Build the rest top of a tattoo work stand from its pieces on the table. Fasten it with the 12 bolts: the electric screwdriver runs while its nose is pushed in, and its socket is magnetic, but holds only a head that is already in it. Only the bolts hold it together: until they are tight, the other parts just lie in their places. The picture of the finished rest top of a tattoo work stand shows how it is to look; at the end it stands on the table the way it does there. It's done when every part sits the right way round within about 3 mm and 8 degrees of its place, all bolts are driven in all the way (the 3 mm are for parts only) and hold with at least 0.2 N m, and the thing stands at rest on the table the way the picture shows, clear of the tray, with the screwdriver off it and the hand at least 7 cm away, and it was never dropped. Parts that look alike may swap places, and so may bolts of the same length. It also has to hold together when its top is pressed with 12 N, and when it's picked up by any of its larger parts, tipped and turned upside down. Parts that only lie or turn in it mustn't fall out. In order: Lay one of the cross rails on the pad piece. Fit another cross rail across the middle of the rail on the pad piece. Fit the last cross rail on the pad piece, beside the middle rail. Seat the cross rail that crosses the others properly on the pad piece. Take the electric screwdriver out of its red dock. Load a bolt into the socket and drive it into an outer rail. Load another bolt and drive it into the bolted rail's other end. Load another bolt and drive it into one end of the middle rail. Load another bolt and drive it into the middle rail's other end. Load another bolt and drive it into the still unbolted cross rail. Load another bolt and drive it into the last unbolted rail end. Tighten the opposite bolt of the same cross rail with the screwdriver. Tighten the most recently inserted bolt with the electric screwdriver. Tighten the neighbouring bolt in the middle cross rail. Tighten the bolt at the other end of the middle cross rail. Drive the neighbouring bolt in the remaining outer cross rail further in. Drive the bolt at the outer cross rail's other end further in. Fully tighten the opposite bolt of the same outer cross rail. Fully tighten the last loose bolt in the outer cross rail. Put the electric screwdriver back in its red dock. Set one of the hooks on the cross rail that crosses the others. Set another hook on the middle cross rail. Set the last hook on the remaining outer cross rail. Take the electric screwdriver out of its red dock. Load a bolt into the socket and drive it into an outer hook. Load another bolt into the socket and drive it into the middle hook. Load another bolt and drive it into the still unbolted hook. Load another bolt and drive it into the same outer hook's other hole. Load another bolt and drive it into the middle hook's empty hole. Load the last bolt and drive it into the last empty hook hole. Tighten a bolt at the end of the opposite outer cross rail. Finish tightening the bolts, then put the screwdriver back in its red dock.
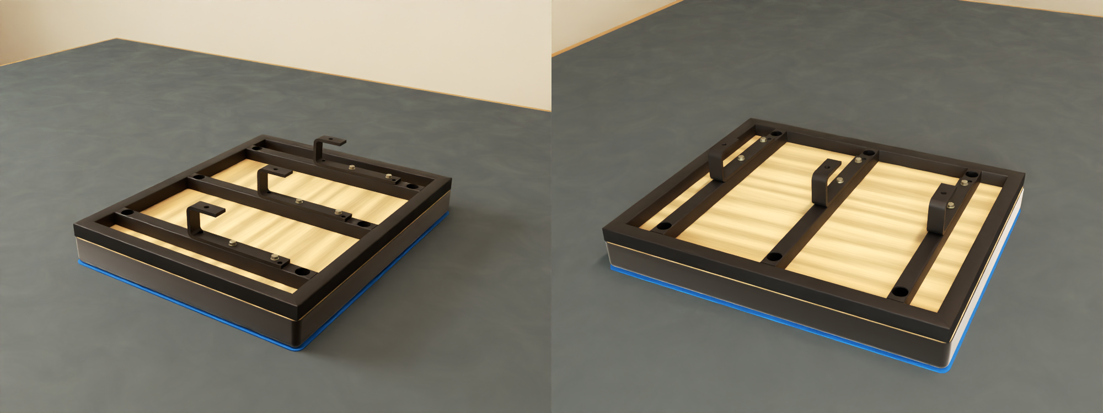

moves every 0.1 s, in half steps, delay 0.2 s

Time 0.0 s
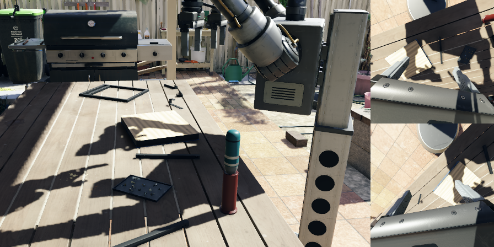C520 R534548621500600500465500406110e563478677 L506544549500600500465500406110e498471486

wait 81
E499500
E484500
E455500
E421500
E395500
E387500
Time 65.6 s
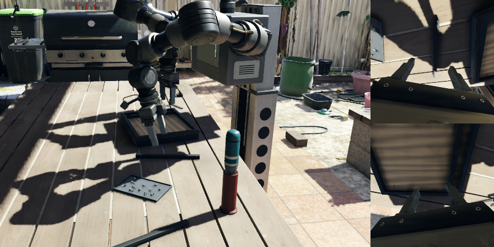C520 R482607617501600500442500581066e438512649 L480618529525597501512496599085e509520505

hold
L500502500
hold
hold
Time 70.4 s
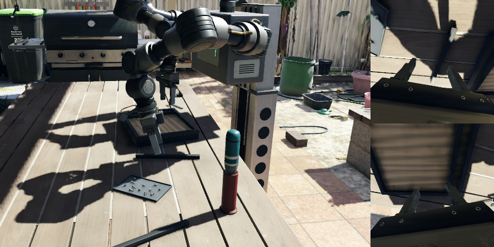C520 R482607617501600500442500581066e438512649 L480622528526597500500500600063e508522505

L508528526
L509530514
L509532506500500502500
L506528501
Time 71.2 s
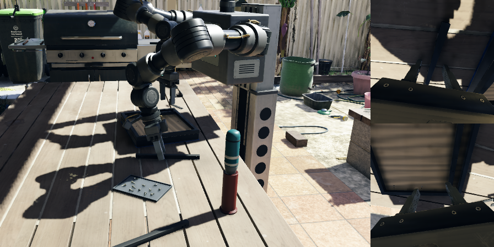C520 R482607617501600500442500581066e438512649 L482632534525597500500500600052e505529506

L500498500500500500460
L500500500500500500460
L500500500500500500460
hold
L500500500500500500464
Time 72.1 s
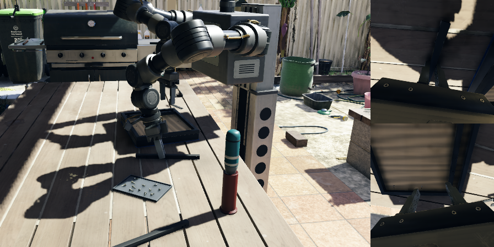C520 R482607617501600500442500581066e438512649 L483632534525597500500500600013e506529506

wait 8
L500492500
L500484500
R498496498498502500500 L500466500
R499492494496506499496 L500448502
R495486485492512498500 L499430504500496498500
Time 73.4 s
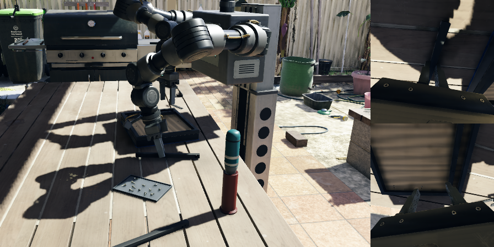C520 R482607617501600500442500581066e438512649 L482630534525597500500500600013e506529505

R493480476486516497500 L499422506500488498500e516446500
R491472467482522496507 L499418512502470498500
R490466461479526495500 L499418522502450498500
R489462457477528495500 L497422530505430495500e533454491
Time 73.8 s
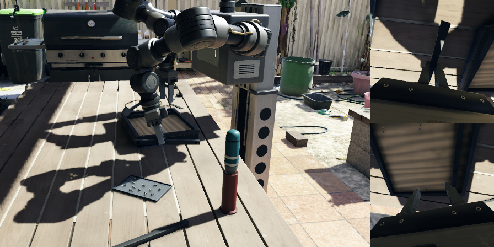C520 R481603612502600492451508587062e436511653 L482615535525597503491500600013e510518505

R491464459477528493500 L496430536506416493500
R491464459477528491500 L496436538507408487500e536476484
R489464459477528491500 L497442542508406483500
R489464457478526489500 L497448542511406480500
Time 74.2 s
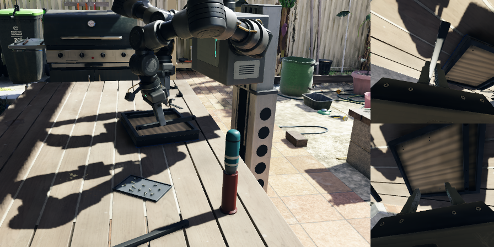C520 R479597605504598478467522592062e434509657 L482602540524596517447498585013e515512503

R489464457478526489500 L495452542511406476500
R489462459478526487500 L495456540511408470500e533514479
R491462459478526487500 L495462540512410466500
R488462461479526485500 L495466542513412462500
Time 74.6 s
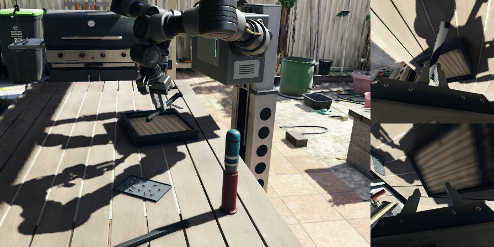C520 R477589595505592461489539591062e431509663 L481591550519590540405507529013e524513498

R489462459479526485500 L495470542515414458500
R492460455477524483500 L493476541518416455500
R495462456478522481500 L489482539518412449500
R499464459480520481500 L487488538518414445500
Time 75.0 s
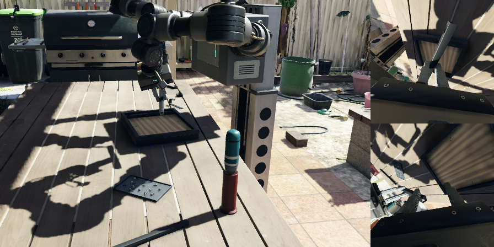C520 R474581588506585448510552585062e429511668 L481585557516580557409534477018e529519494

R493470466483518484500 L492494537519420441500
R493476474486514489500 L496498536519428443500
R496484483490510492500 L495502532518438447500
R498490489 L494504525515452458500
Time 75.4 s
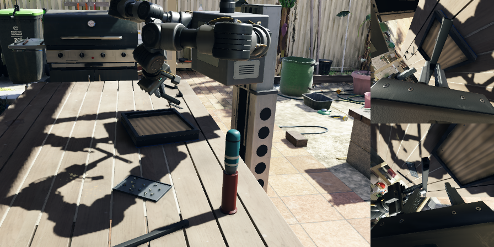C520 R473575580508577437526559576062e427514670 L479583565509568573451567444013e534529491

R499496496 L496504518511468470500
L498502510506484483500
hold
hold
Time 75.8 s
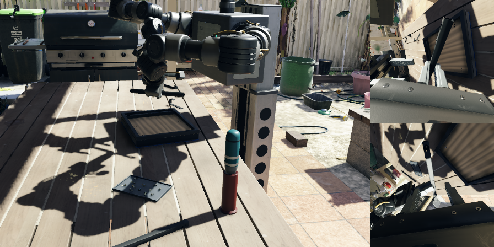C520 R473574579508576435529561574062e427515670 L478584568504561579481578441013e536535490

hold
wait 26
R500500500498500500468
R501506496498502498500e500500498
R502514490
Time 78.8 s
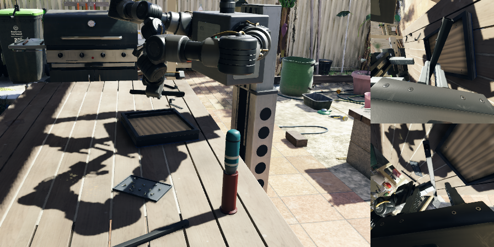C520 R473574579508575435529561574062e427515670 L478584569504560580483579441013e536536490

R502526480498504498500
R502536472499504496500
R503542468499506494500
R501538467499506496500
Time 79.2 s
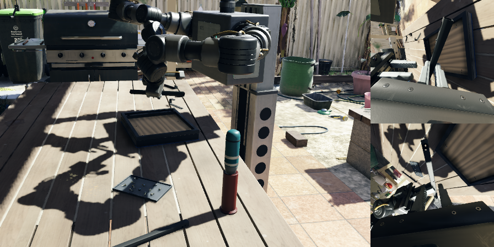C520 R473577576508575434531561573030e427516668 L478584569504560580483579441013e536535490

R503530476499504496500
R503520486
R501508494
R500502498500502500500
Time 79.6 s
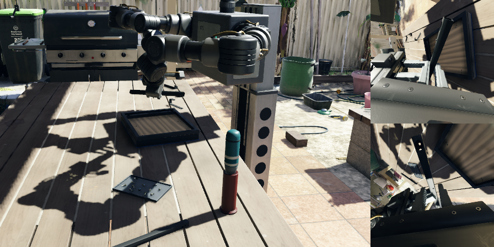C520 R473585570508574434536560572030e427525663 L478584569504560580483579441013e536535490

hold
R502500500500500500470
hold
hold
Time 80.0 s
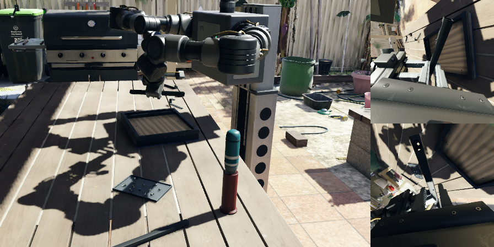C520 R473585570508574434536560571030e428525662 L478584569504560580483579441013e536535490

hold
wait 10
L502500500502500500515
L502500500502500500512
hold
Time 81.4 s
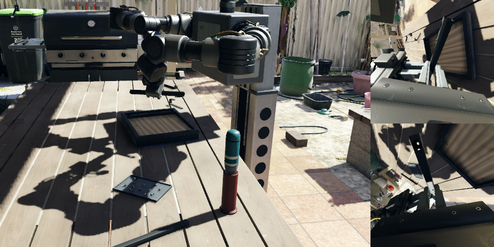C520 R473585570508574434536560571013e428525662 L478584569504560580483579441013e536535490

L500498500
hold
L500492492
R500498500 L498482479
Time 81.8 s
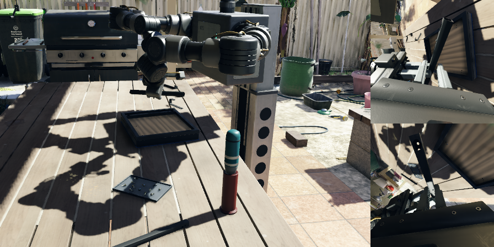C520 R473585570508574434536560572013e428525662 L478584569504560580483579442025e536536489

L498470461
R500500502 L498462452
R500506508503496503500 L498464454e515468497
R500516518511490505500 L498472465
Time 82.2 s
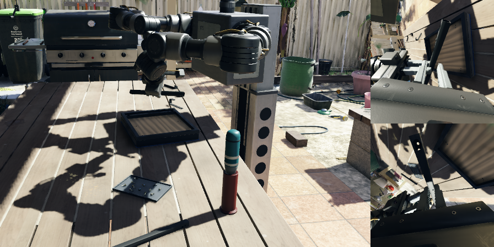C520 R473585570508574434536560572013e428525662 L478580563504560580483579442025e538533489

R500530537523476507500 L498484481
R498544553535466510500
R497560569545454510500
R499570580553446510500e517476471
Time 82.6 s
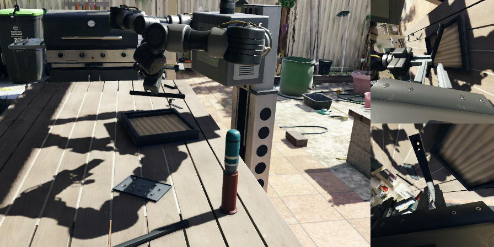C520 R473589575512581443526553581013e428524663 L477575557504560580483580442025e540529489

R498572584554442508500
R498572584552442503500
R498570573545448500500
R499564561535458498500 L500500500
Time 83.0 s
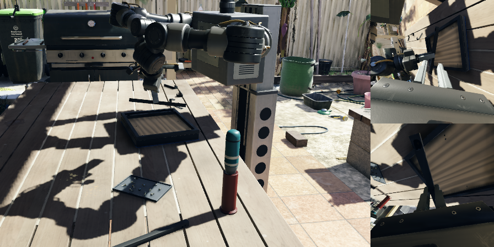C520 R473603590521596480490523597013e432521656 L477575557504560580483579442025e540529489

R499558541523472497500
R499548524515484499500
R500534510
R502522502502498500500
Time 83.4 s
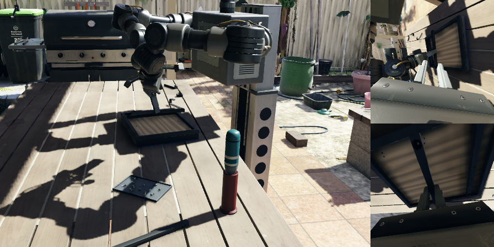C520 R473615601524597507466502594013e435525649 L477575557504560580483579442025e540529489

R500510500
hold
R500500500
hold
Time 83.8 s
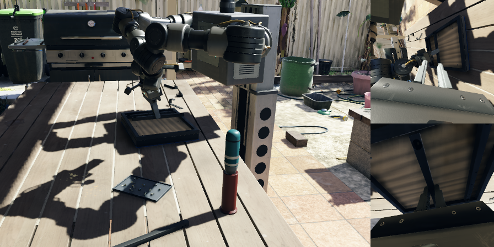C520 R473619602524597509464500593013e435527648 L477575557504560580483579442025e540529489

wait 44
R500500500
R498504502499500504500
R498508502501502506500
R500512502
R502510502500500502500
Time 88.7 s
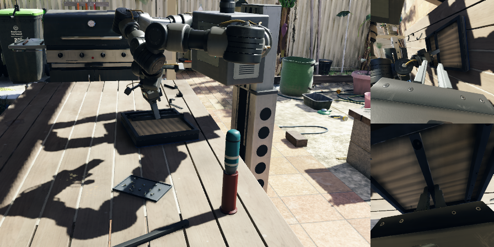C520 R472620602522597509464499593013e436527647 L477575557504560580483579442025e540529489

R505506503
R505504503
R506506501500500500500
R504506501500500498500
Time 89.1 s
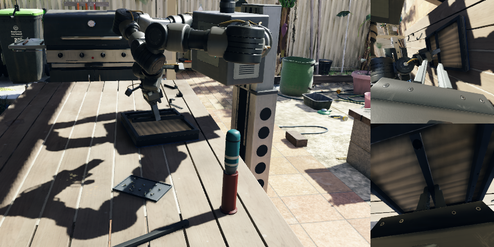C520 R473622602522597509464499593013e436529647 L477575557504560580483579442025e540529489

R500508500501500496500
R498508500
R496510499500500498500
R496512499
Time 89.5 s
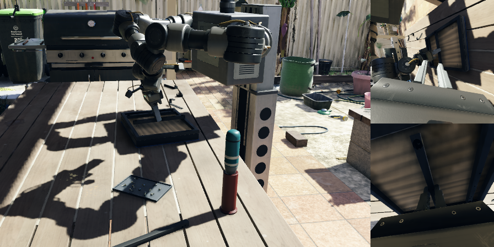C520 R474623602525596510464499593013e435530647 L477575557504560580483579442025e540529489

R498512500
R500512500
R500512502
R500514502
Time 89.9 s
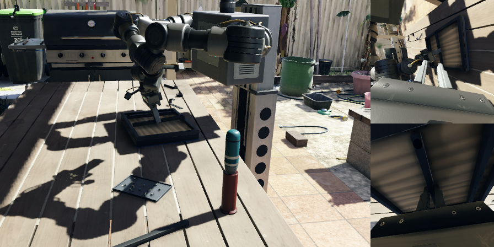C520 R473624602526596511464499593013e435531647 L477575557504560580483579442025e540529489

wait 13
R500512500
R500510500
R500506500
R500500500499500504500
R500492500
R498482502498500508500
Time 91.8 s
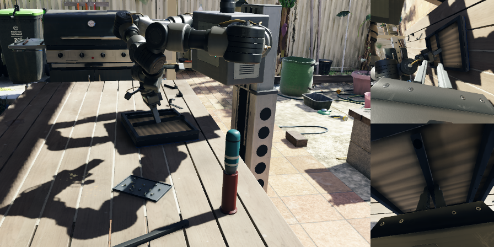C520 R473624602526596510464499593013e435531647 L477575557504560580483579442025e540529489

R498476502498500510500
R498480502498500508500
R498486500499500506500
hold
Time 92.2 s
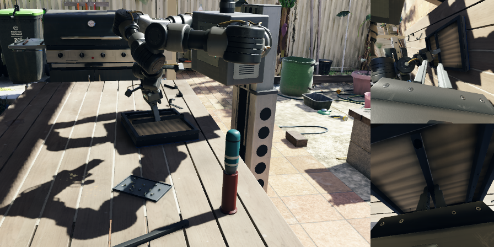C520 R473622602521597509464499593013e436528647 L477575557504560580483580442025e540529489

hold
hold
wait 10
R504502501503500497500
R506506501503500495500
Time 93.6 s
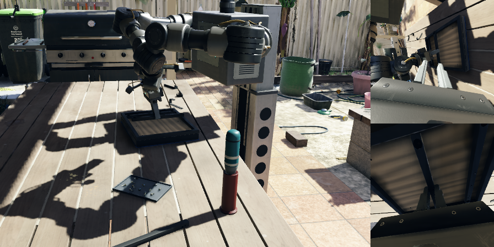C520 R472620602519598509464498593013e436527647 L477575557504560580483579442025e540529489

R506510501503500495500
R502512498
R497510497
R493504496
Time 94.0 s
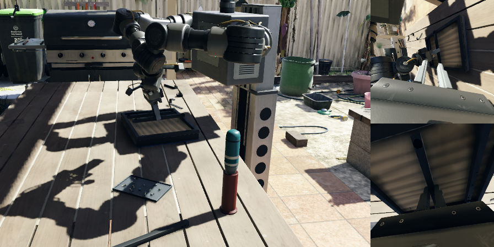C520 R473621602522597511464498593013e436528647 L477575557504560580483579442025e540529489

R494502499e502494498
R496502499500500502500
R498506502499500506500
R500506500497500505500
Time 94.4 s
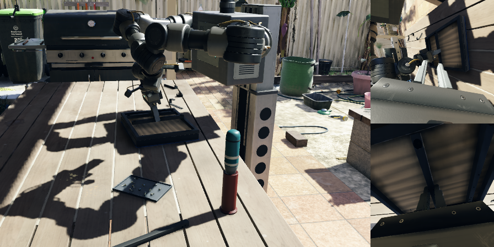C520 R472623602522597511464497593013e437528646 L477576557504560580483579442025e540529489

R502510500
R502512500499500504500
R502512502
R502512500
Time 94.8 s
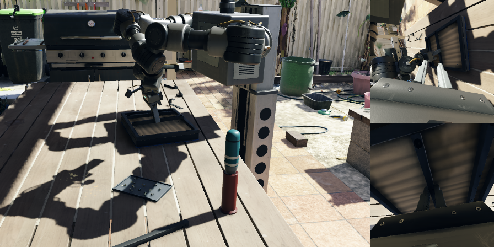C520 R472624602520597510464498593013e437529646 L477575557504560580483579442025e540529489

R502512500
R502514500
hold
hold
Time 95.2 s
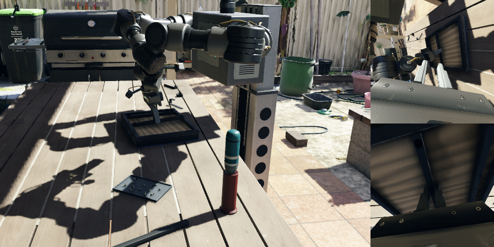C520 R472624602519598510464497593013e437529645 L477575557504560580483579442025e540529489

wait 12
R502512502
R502508502
R502502502500500502500
R500494502499500504500
R500486502498500508500
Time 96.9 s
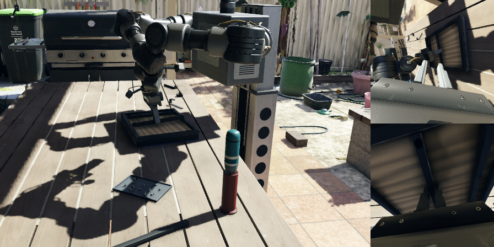C520 R472624602519598510464498593013e437529645 L477575557504560580483579442025e540529489

R498478500498500510500
R500478500498500508500
R498484500
hold
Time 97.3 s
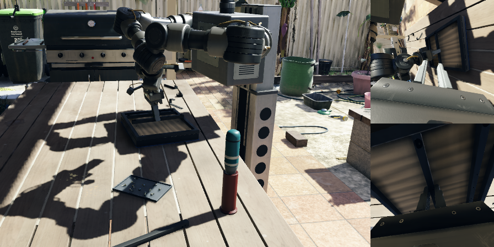C520 R472621602514599509465497593013e437526645 L477575557504560580483579442025e540529489

R500498500500500500500
hold
hold
hold
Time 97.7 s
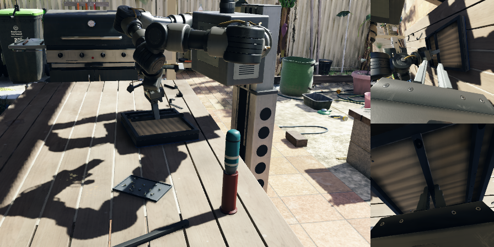C520 R472620602513599508465497593013e438525645 L477575557504560580483579442025e540529489

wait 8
R502500500500500498500
R504502501503500497500
R506506501503500495500
R504512501
R500512500
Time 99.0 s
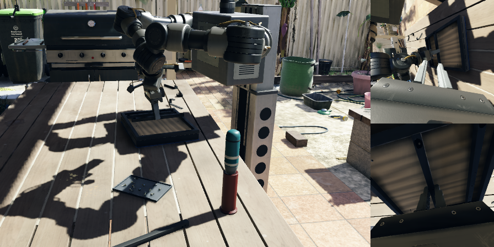C520 R473620602515598510464496593013e438526645 L477575557504560580483579442025e540529489

R494506499
R492502498
R494502499500500502500
R498504500497500503500
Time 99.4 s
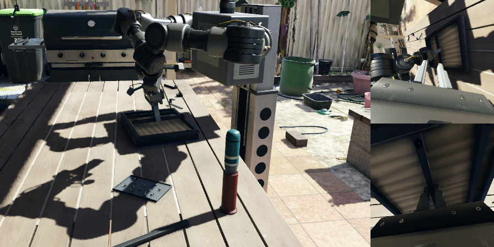C520 R472622602516598510464496593013e438527645 L477575557504560580483579442025e540529489

R500504500497500505500
R502506500
R502510502499500506500
R502514502
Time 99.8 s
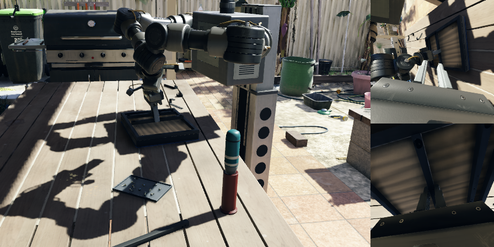C520 R472623601515599509464497593013e437528645 L477575557504560580483579442025e540529489

R502512502
R502512500
R502512500
R500512500
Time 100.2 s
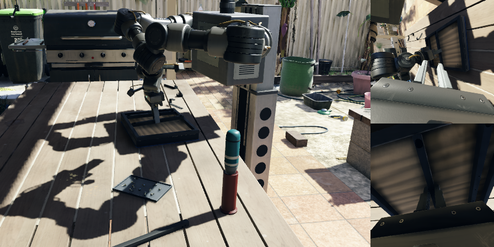C520 R472624602513599508465496593013e438528644 L477575557504560580483579442025e540529489

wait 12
R502510500
R500508500
R500502500
R500494500500498502500
R498486500499498504500
